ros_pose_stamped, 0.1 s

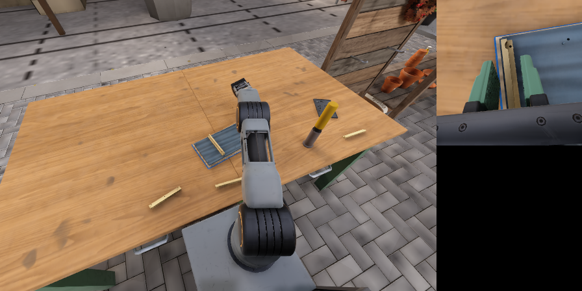R 497 -261 40, -76 -13 -63, -18 98 2, 28. Base. Camera 9 138 665, 56 -23 -79, -38 -92 0
pose: {position: {x: 0.4972, y: -0.2613, z: 0.0396}, orientation: {x: 0.086, y: -0.900, z: 0.030, w: 0.426}}
gripper: {position: 0.0285}
base: {forward: 0.0000, left: 0.0000, turn_left: 0.000}

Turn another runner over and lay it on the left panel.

pose: {position: {x: 0.4972, y: -0.2613, z: 0.0415}, orientation: {x: 0.086, y: -0.900, z: 0.030, w: 0.426}}
